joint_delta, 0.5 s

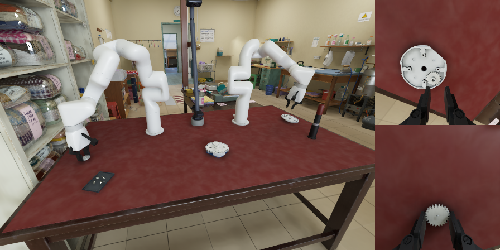R joints -17 23 -39 131 28 35 -143, 311 -709 31, 2 1 -100, 91 -41 1, 41. L joints 18 -25 -95 131 -36 64 -105, 96 723 115, -17 -14 -98, -75 -62 22, 25. Camera 1170 -324 527, -89 19 -41, 21 98 -2

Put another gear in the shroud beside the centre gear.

R500500500501500499500491 L507497491495496501498500
